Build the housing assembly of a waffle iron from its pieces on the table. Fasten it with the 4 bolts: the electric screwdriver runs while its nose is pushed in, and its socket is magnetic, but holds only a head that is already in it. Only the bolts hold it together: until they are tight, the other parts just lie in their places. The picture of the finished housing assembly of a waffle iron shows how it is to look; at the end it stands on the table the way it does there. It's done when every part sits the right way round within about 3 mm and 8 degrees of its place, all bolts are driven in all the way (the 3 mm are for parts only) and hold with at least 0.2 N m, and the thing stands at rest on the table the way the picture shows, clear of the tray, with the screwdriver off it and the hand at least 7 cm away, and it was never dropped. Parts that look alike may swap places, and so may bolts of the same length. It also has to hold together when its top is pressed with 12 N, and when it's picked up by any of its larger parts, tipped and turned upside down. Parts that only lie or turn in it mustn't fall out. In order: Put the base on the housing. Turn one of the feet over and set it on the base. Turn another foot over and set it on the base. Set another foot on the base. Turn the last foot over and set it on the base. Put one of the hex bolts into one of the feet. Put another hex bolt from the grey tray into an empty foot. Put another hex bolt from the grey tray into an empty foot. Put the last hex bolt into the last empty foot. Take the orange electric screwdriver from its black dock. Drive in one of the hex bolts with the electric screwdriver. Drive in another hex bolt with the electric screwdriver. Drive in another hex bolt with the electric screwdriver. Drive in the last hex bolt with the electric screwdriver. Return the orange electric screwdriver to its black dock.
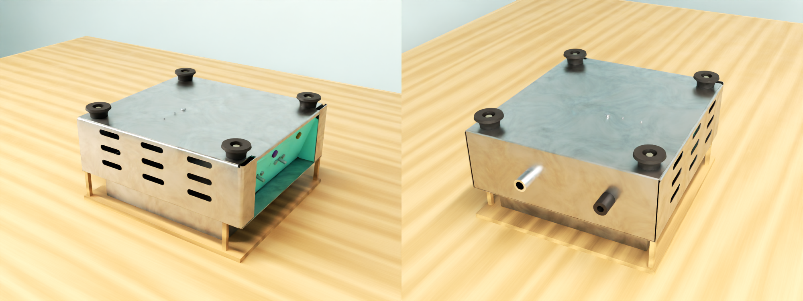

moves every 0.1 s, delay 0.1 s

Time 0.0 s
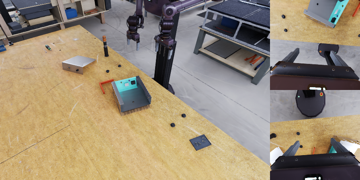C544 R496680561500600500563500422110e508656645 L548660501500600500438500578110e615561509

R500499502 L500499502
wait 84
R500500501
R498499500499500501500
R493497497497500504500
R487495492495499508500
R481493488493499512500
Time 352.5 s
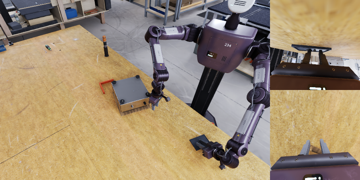C544 R535731440500600501438501421034e530624505 L601744381466557575409499459022e664661400

hold
L502500503500500500497
L501500503
L501500503500500500497
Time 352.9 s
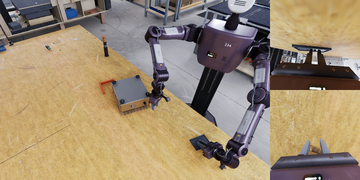C544 R535731440500600501438501421034e530624505 L601745381466557575409500459016e664661400

hold
L502500502499500500497
hold
L502500502500500500497
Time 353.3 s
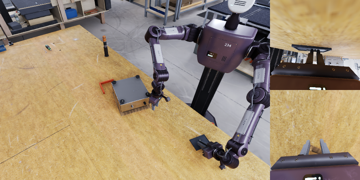C544 R535731440500600501438501421034e530624505 L601745381466557575409499459010e664661400

hold
hold
hold
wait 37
L501500503499500500497
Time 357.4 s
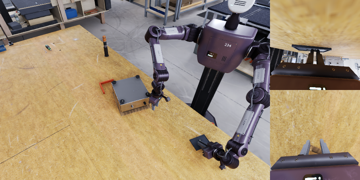C544 R535731440500600501438501421034e530624505 L601744381466556575409500459009e664662401

R501497502 L501497502499500500504
R502495503 L501493503500499499500
R504493505 L498488505500498498500
R506491508 L494484508500497496500
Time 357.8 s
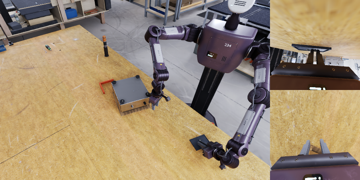C544 R535730441500600501438501421034e529623506 L601743381466557575409501458008e666656398

R507488510 L487483513502494490500
R509488512 L480483517503490485500
R509490514 L474484523503486480500
R510491515 L470484528503482476500
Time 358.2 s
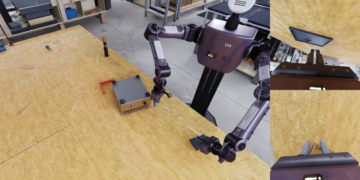C544 R539725445500600501438500421034e528620511 L594736387467561572417518448009e664645395

R511493515 L469484529502480473500
R511494515 L471484527502479473500
R511496516 L474483526502478474500
R512497516 L477483524502477474500
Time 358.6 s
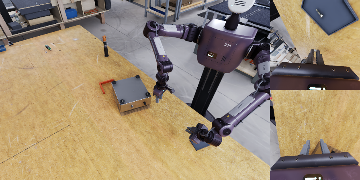C544 R543722452500600501438500421034e527620517 L580729399473570566451548428009e658636397

R512497515 L480483521501476475500
R512498515 L483482519500475476500
R512499516 L487482517500474476500
R512500516 L490482514500474477500
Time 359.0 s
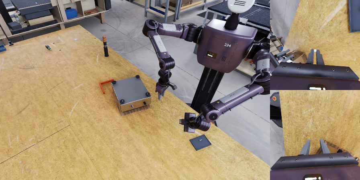C544 R548721459500600500438500421034e526620522 L571722408478579557503559419009e653630400

R512501516 L495482510499474478500
R512501515 L498482507498473478500
R512502515e500499504 L502482504498472479500
R512503515 L507483502498471480500
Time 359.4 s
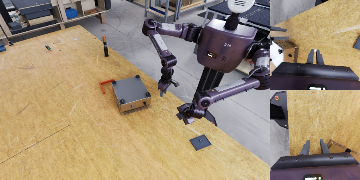C544 R552722465500600501438500421034e525621525 L568715412484586549548550428009e650627402

R512504514 L511483498497471481500
R512505514 L514484496496471482500
R511507514 L517485493496470482500
R510509513 L519486492496470483500e504486500
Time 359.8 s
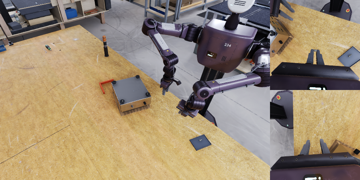C544 R557724472500600501438500421034e525622529 L572707411491592537590524463009e651623402

R509509511 L520487490496473486500e506482500
R508507509e499509502 L520489489496477489500e506484500
R506506506 L516492492497484492500
R503504504e499509501 L511495495498490495500e500493502
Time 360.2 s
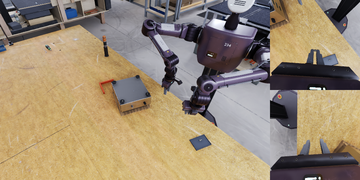C544 R561728476500600501438501421034e524625530 L580702406497596529600503500009e655616401

R502502502 L506498498499495497500
hold
L502499500
R501499500
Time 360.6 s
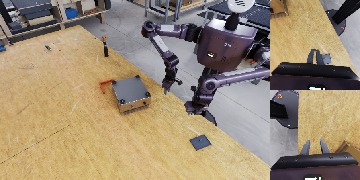C544 R561729477500600501438501421034e524627531 L582701405499596528600499506009e655614401

hold
hold
hold
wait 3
B500499499
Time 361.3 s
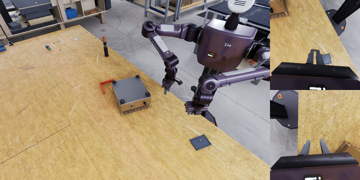C544 R561729477500600501438501421034e524626531 L582701405499596528600499506009e655614401

B499494496
B498484491
L500499503 B496473484
B495464478
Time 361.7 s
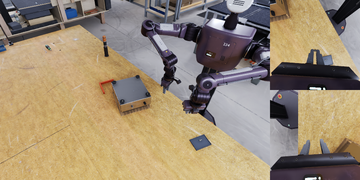C544 R558729481500600501437501423034e522626535 L578701409499596528600500504009e652614403

B494456473
B492450470
B491446468
B491445466
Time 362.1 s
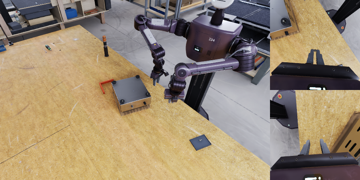C544 R540729505500600501430501428034e511626559 L554701432502596528600499495009e629614418

B492445466
B492448468
L502500499500499500500 B493453471
B494459475
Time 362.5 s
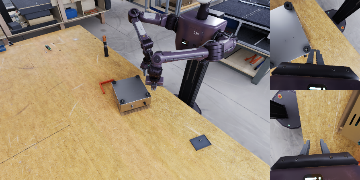C544 R521729538501600500422501437034e498626598 L526701463505596527599499485009e597614443

B495467480
B496476485
B498486491
hold
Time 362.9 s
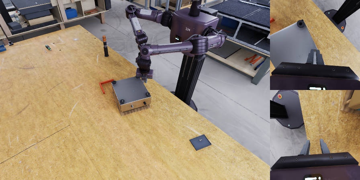C544 R515729552500600500420501440034e494626612 L516701477506596527598499480009e587614453

hold
hold
hold
hold
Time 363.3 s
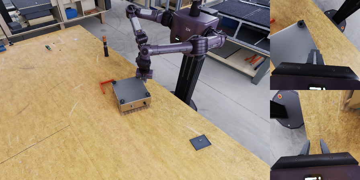C544 R515729552500600501420501441034e494626614 L517701477506596528598499480009e586614454

hold
L501499501
hold
hold
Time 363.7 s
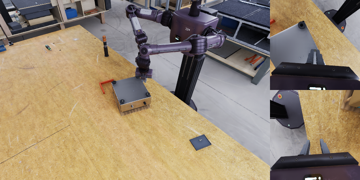C544 R515729552500600501420501441034e494626614 L516701478506596527598499480009e586614454

hold
hold
hold
hold
hold
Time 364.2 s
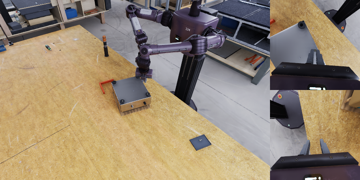C544 R515729552500600501420501441034e494626614 L516701477506596527598499480009e586614454

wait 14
L501498501
L500494504
L498489509e495491508
L495486517
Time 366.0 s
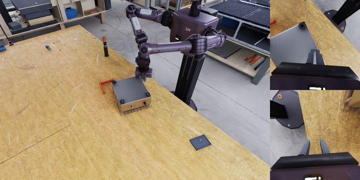C544 R515729552500600501420501441034e494626614 L515699479506596527598499480009e585612456

L492485524
L489488532
L487493537e483498522
L487503539
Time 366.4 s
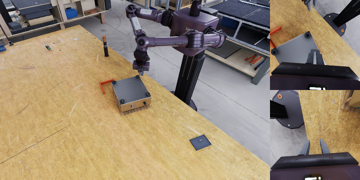C544 R515729552500600501420501441034e494626614 L510694493506596527598499480009e580610463

L489511536500500501500
L491517528
L494520519
L498519511
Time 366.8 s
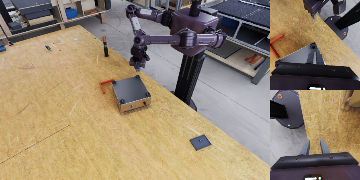C544 R515729552500600501420501441034e494626614 L505700505506596527598499480009e574614469

L500515506
L501510502
L502505500
hold
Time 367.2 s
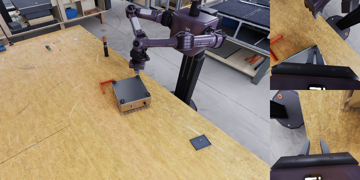C544 R515729552500600501420501441034e494626614 L505706508506596527598500480009e572618470

hold
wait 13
L501501499
L502504498
L502506497500500501500
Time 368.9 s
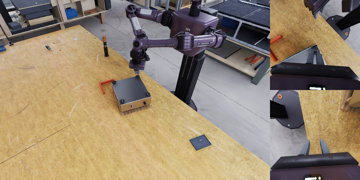C544 R515729552500600501420501441034e494626614 L504706507506596527598500480009e572619470

L502508497
L502509497
L502507499
L502504501
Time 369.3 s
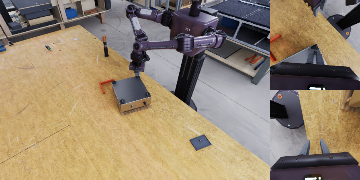C544 R515729552500600501420501441034e494626614 L505711506505596527598500480009e572621469

L502503501
hold
L502501501
hold
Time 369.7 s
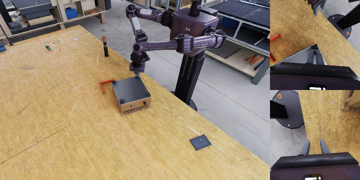C544 R515729552500600501420501441034e494626614 L505711506505596527598501480009e572621469

hold
hold
hold
hold
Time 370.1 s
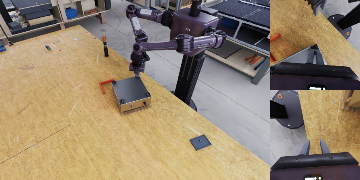C544 R515729552500600501420501441034e494626614 L505711506505596527598501480009e572621469

hold
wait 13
L502499501
L502498501
L501497500
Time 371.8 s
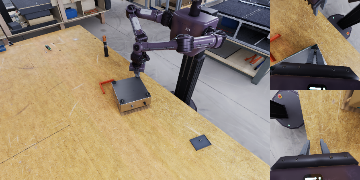C544 R515729552500600501420501441034e494626614 L505711507505596527598501480009e572621469

L502497499
L503499499500500501500
L502501499
L502502499
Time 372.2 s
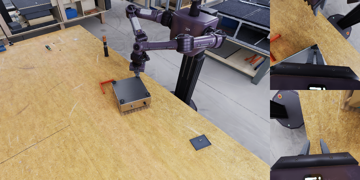C544 R515729552500600501420501441034e494626614 L505711506504596527598501480009e573621469

L502502500
L502502500
hold
hold
hold
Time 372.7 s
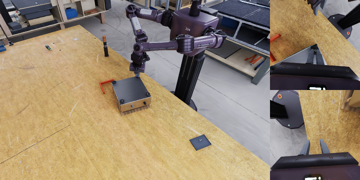C544 R515729552500600501420501441034e494626614 L505711506504596527598501480009e573621468

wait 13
L502501500
L502500500
L502499500
L502498500
L502497501
L502497501
L502499501
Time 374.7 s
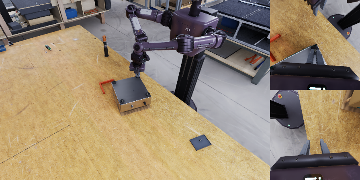C544 R515729552500600501420501441034e494626614 L505711506504596527598501480009e573621468

L502501500
L502503500
hold
L502502501
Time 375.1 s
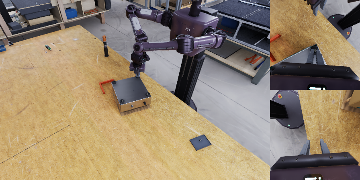C544 R515729552500600501420501441034e494626614 L505711507504596527598501480009e573621468

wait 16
L502501501
L502500501
L502498500
L502497500
hold
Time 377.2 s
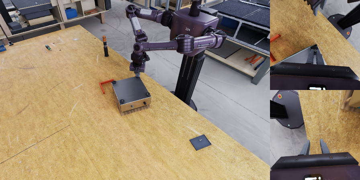C544 R515729552500600501420501441034e494626614 L505711507504596527598501480009e573621468

hold
L501500500
L501502500
L501503500
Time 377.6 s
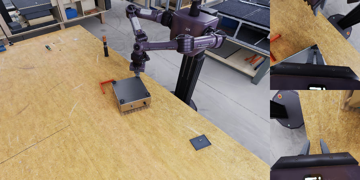C544 R515729552500600501420501441034e494626614 L505711507504596527598501480009e573621468

L501502500
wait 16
L501501500
L501500500
L501498500
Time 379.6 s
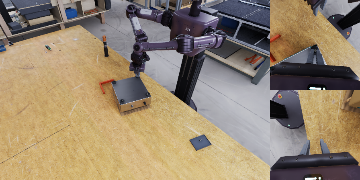C544 R515729552500600501420501441034e494626614 L505711507505596527598501480009e572622469

L501497500
hold
L502498499
L502500499
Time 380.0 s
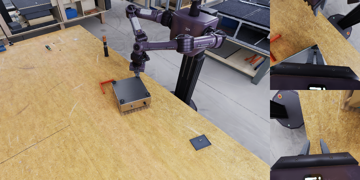C544 R515729552500600501420501441034e494626614 L505711507504596527598501480009e572621469

L502502499
L502502500
L502502500
hold
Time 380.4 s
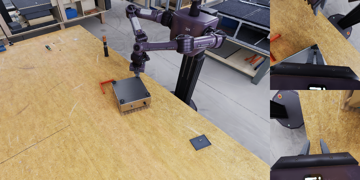C544 R515729552500600501420501441034e494626614 L505712507504596527598501480009e572622469

hold
hold
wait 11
L501499500
L501499500500500500515
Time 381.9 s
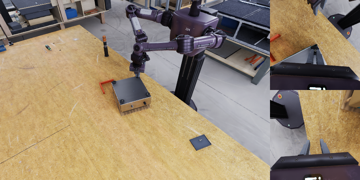C544 R515729552500600501420501441034e494626614 L505712506504596527598501480009e572622469

L501500499500500500507
hold
hold
L502499500
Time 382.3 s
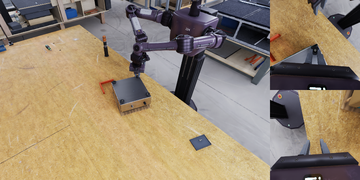C544 R515729552500600501420501441034e494626614 L504712506504596527598501480022e572622469

hold
hold
hold
hold
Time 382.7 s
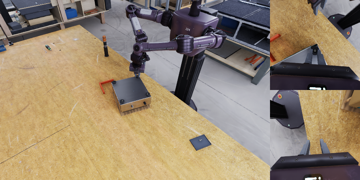C544 R515729552500600501420501441034e494626614 L505712506504596527598501480016e572622469

hold
hold
hold
hold
